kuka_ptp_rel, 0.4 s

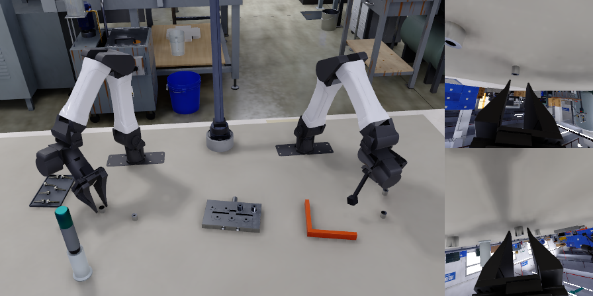R joints -40 -2 138 37 41 -80, 309 -382 16, 55 52 -66, -68 73 1, 31. L joints -16 18 107 68 136 103, 321 470 43, -35 65 -68, -91 -42 6, 31. Camera 1211 -80 847, -81 6 -58, 8 100 -1

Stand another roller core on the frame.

L: PTP_REL {A1 -0.14, A2 0.00, A3 1.94, A4 -3.84, A5 1.71, A6 0.94}
